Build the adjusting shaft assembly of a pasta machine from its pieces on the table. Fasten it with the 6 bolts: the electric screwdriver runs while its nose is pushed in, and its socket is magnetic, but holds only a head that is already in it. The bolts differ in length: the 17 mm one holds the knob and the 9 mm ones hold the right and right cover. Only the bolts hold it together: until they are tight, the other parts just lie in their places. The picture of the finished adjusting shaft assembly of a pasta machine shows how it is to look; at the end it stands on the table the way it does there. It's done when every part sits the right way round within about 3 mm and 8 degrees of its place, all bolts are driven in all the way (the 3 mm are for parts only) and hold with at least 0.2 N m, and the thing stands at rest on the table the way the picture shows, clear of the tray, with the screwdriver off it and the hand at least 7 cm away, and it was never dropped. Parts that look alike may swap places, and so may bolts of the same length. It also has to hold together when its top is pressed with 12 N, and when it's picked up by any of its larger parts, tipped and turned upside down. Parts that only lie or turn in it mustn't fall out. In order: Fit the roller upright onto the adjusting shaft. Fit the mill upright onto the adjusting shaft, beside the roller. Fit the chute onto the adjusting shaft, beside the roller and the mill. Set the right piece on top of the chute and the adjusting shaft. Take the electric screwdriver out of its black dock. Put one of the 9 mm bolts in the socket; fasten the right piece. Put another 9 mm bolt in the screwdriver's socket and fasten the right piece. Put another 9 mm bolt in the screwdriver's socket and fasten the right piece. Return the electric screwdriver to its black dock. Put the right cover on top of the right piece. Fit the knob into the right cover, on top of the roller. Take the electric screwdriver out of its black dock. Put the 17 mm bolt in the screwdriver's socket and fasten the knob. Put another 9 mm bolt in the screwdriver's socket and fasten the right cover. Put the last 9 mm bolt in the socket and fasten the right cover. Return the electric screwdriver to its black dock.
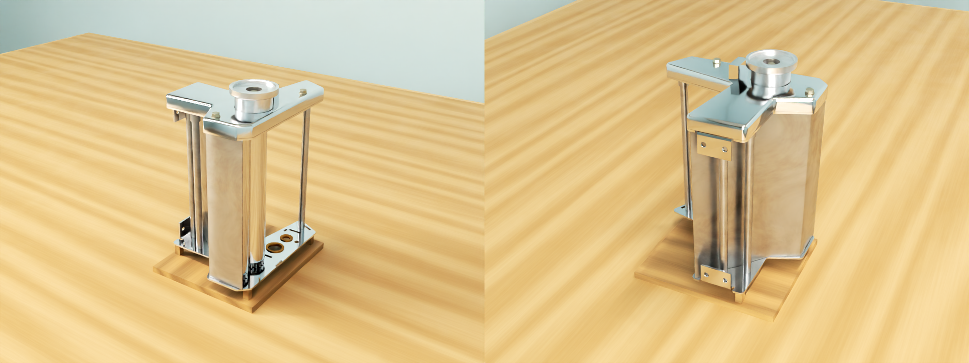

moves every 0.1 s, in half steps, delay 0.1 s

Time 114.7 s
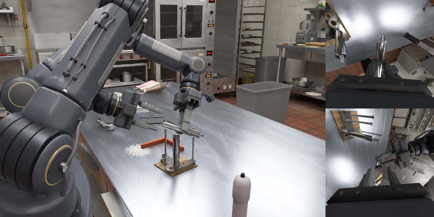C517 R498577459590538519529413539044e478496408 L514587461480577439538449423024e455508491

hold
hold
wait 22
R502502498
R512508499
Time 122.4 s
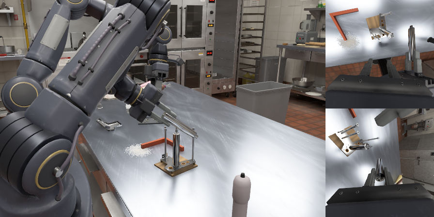C517 R507577465576563517563423505024e490495397 L487570499493597477533481408042e420483489

R494486506520520525500e521504483 L419486574529500490500
R494486506520522525500 L422486569526500492500
R496488504516524523500 L436488554520500495500
R496488504516524523500 L462492531512500497500
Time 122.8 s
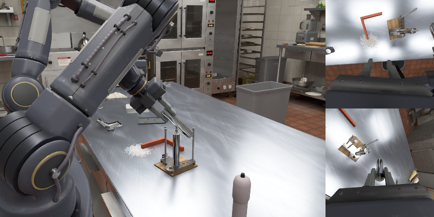C517 R506576467567573515575434488024e493495394 L473568513499600495532495405042e409478485

R496488504516524523500 L485496509
R496488504516524523500
R494488506514526523500
R492488507512526523500
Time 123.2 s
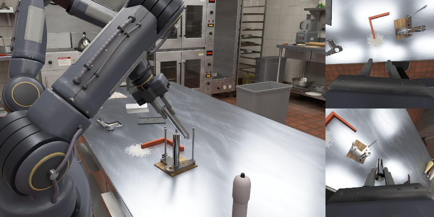C517 R506574468555583512581451468024e496496392 L468567517500600500532500405042e404477484

R492486507512528523500
R494486504509528521500
R494486506510530523500
R494486506508530524500
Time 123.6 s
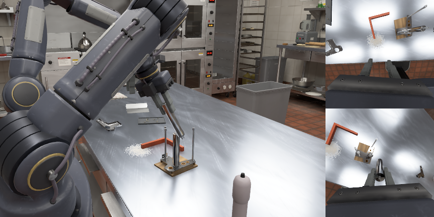C517 R504572470543590509580468449024e497497391 L468567517500600500532500405042e405477484

R494486506507530522500
R494486506505530522500
R494486506505528522500
R495486508503530522500e513520509
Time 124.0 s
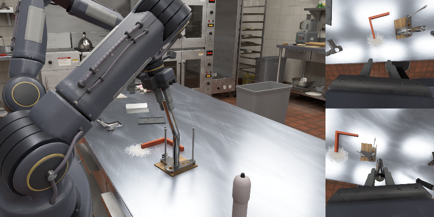C517 R503570472528596506571483431024e499499392 L468567517500600500532500405042e405477484

R495486510503530522500
R495488512501532522500
R497492512499532520500
R497502510497530520500
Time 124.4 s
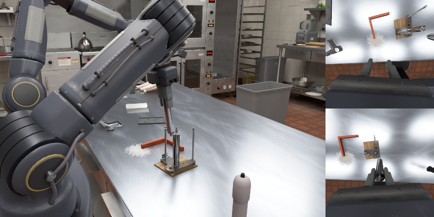C517 R503569474513599503556495417024e501503394 L468567517500600500532500405042e405477484

R499516508499528518500
R500534504501518510500
R504552502500506504500
R506572504
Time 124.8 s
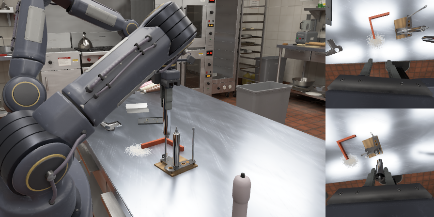C517 R503572477502600501539500408024e502507398 L468567517500600500532500405042e405477484

R508586505
R508590505e517550521
R510586505
R506562504
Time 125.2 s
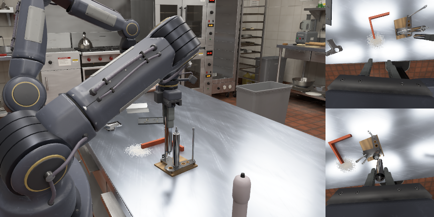C517 R504590478501600501539500408024e505515401 L468568517500600500532500405042e404477484

R502540502
R500518498
R500502498
hold
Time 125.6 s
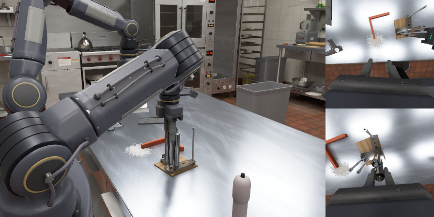C517 R505601479501600501539500408024e506520403 L468567517500600500532500405042e404477483

hold
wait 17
R500498498
R502500500498500500500
R504502502
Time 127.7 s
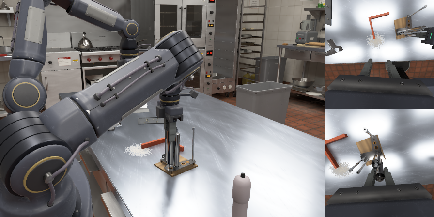C517 R505601479501600501540500408024e506520403 L468567517500600500532500405042e404478483

R502502500
hold
hold
hold
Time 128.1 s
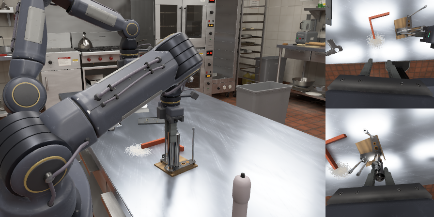C517 R506602480501600500539500408024e506521404 L468567517500600500532500405042e404478483

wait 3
R498496498
R498498498
R500498498
R502498498
R500498498
R498498498
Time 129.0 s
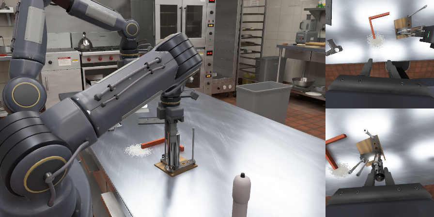C517 R506602480500600500539500408024e506522404 L468567517500600500532500405042e404478484

R496498496
R498498494
R500498494
R502498496
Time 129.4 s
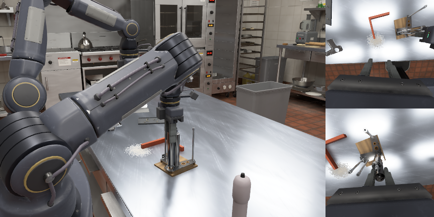C517 R506602480501600500540500408024e506521404 L468567517500600500532500405042e404478484

R502498498
R500496500
R498496500
R496496498
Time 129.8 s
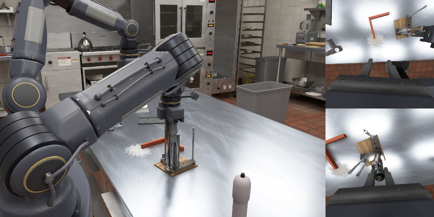C517 R506602480500600500539500408024e506521404 L468567517500600500532500405042e404478484

R496496494
R499496492
R502496494
R502496498
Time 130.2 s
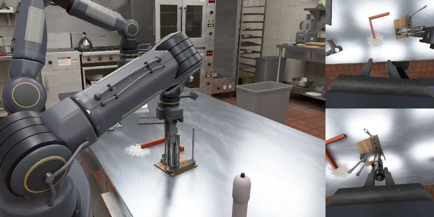C517 R506602480501600501540500408024e506521404 L468567517500600500532500405042e404478483

hold
hold
hold
hold
Re438436528
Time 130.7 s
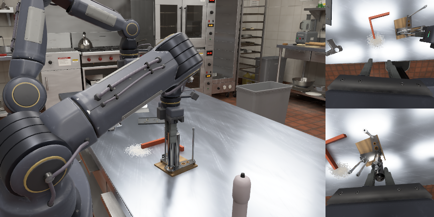C517 R506602480500600500539500408024e506521404 L468567517500600500532500405042e404478483

hold
R500490498
hold
hold
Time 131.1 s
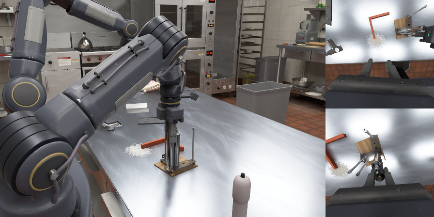C517 R506602480500600500539500408024e499513407 L468567517500600500532500405042e404477484

hold
hold
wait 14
R500498498
R500500498
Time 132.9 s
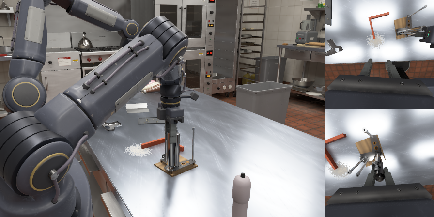C517 R506602480500600500540500408024e499513407 L468567517500600500532500405042e404477484

R500502498
R500502498
R500502498
R500500498
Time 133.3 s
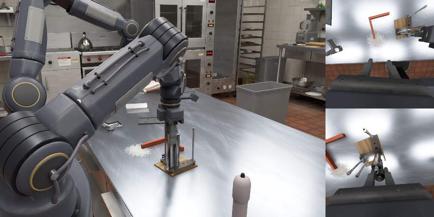C517 R506604480500600500540500408024e499514408 L468567517500600500532500405042e404477484

R500500496
R500502496
R500502496
R500502498
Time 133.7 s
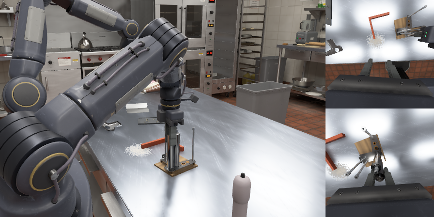C517 R506605480500600500540500408024e499514408 L468567517500600500532500405042e404477484

hold
hold
hold
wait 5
Re461476519
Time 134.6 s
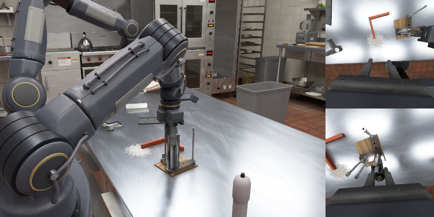C517 R506605480500600500540500408024e499514408 L468567517500600500532500405042e405477484

hold
hold
hold
hold
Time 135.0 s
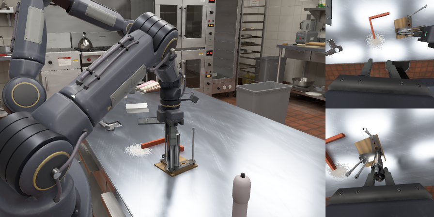C517 R506605480501600500540500408024e494511410 L468567517500600500532500405042e404478484

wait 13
R500502496
R500502494500500500515
R497504492500500500510
hold
R498504494
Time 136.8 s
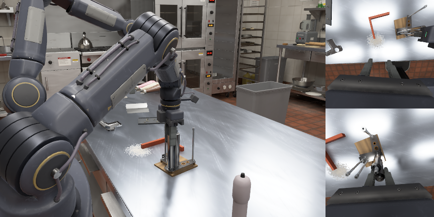C517 R506605480500600500540500408024e494511410 L468567517500600500532500405042e404478484

hold
R500492498
R500484496
R500470498
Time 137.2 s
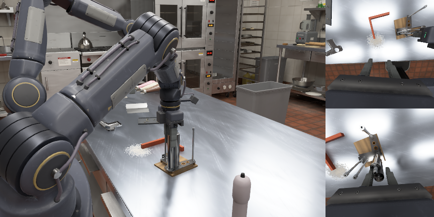C517 R506605479500600500540500408034e494511410 L468567517500600500532500405042e404478484

R498460498
R498454498
R498454496
R498466496
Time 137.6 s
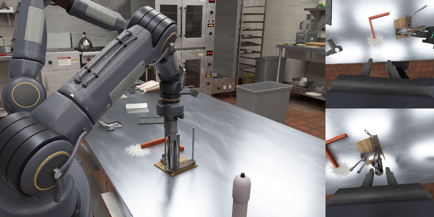C517 R506598479500600500540500408034e493508408 L468567517500600500532500405042e404478484

R498482498
hold
hold
hold
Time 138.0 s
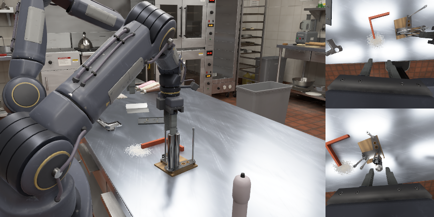C517 R506594479500600500540500408034e492506407 L468567517500600500532500405042e404478484

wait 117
R502492494
R503478488
R506470474
R513472455500502500500
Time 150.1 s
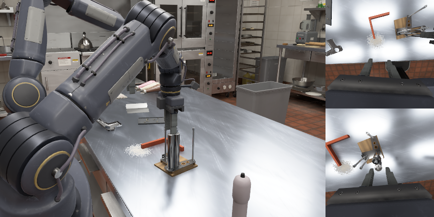C517 R506592478500600500540500408034e492505406 L468567517500600500532500405042e404478484

R522476434
R528476416500502500500
R530476406500502500500
R533476400500504500500
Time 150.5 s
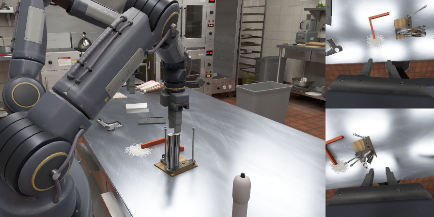C517 R510587466500600500539500408034e494497396 L468567517500600500532500405042e404478484

R533478398
R533478398500504500500
R533476396e502470416
R531476400498504500500
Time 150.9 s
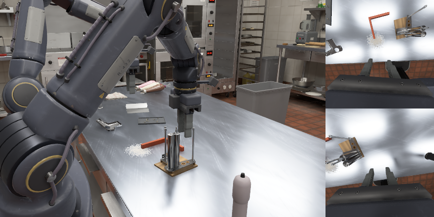C517 R517582446501600500536500407034e494489378 L468567517500600500532500405042e404478484

R533478400498504500500
R533480400500504500500
R535478395500504500500
R533478396
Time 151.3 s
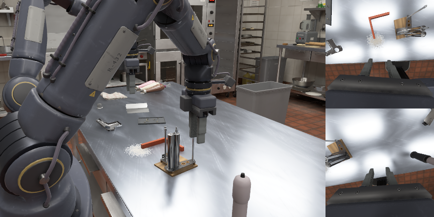C517 R523578425501600500534500406034e492484362 L468567517500600500532500405042e405477484

R533480400498504500500
R533480400
R533480400500504500500
R531478400
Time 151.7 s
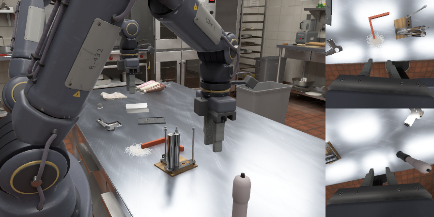C517 R530574404501600500532500405034e486480349 L468567517500600500532500405042e405477484

R533478398500504500500
R533478398
R533480400
R528482410500502500500
